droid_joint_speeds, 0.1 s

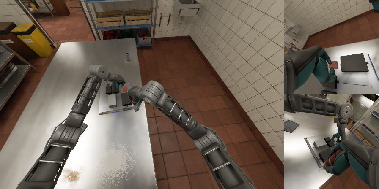R joints 44 13 -47 108 37 -89 19, 490 51 970, -3 2 -100, 74 67 -1, 27, tips 16 24 124, 24 64 125, 6 66 126, -10 43 55. L joints 46 20 -27 73 49 -83 -31, 648 183 886, -8 11 -99, -63 77 13, 6, tips 17 -32 106, 18 -63 108, 6 -43 74, -10 -40 66. Torso joints 329. Base. Head 1 59. Camera 228 1 1478, 52 1 -85, 2 -100 0

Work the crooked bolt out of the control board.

[0.05, -0.12, -0.06, -0.11, -0.02, 0.02, 0.00, 0.88, 0.000, 0.000, 0.000, 0.000, 0.000, 0.000, 0.000, 0.000, 0.000, 0.000, 0.000, 0.000, 0.01, 0.00, 0.00, -0.02, 0.00, 0.00, -0.01, 0.93, 0.000, 0.000, 0.000, 0.000, 0.000, 0.000, 0.000, 0.000, 0.000, 0.000, 0.000, 0.000, 0.000, -0.003, -0.013, -0.10, 0.00, 0.00]
